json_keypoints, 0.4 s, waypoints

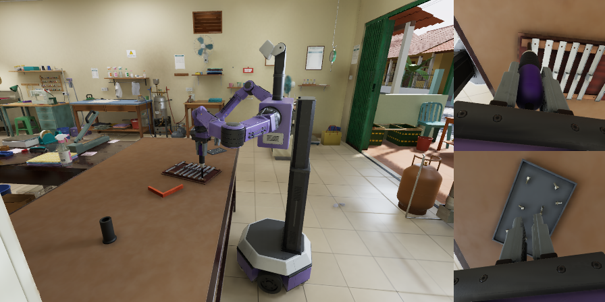R 521 -257 59, 0 34 -94, 100 0 0, 14. L 410 286 179, 2 0 -100, 97 -23 2, 30. Base. Camera -65 1325 581, 29 -90 -33, -95 -30 0
{"right": {"points": [521.4, -298.2, 171.5, 504.2, -257.2, 58.8, 538.2, -257.2, 58.7]}, "left": {"points": [408.2, 285.4, 299.3, 434.7, 279.7, 179.7, 385.7, 291.5, 178.9]}, "base": [0.0, 0.0, 0.000]}

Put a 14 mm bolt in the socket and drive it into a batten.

{"right": {"points": [522.9, -297.5, 171.6, 505.6, -256.5, 58.9, 539.5, -256.6, 58.7]}, "left": {"points": [409.8, 287.6, 293.2, 419.8, 283.5, 173.3, 400.4, 288.5, 173.1]}, "base": [0.0, 0.0, 0.001]}
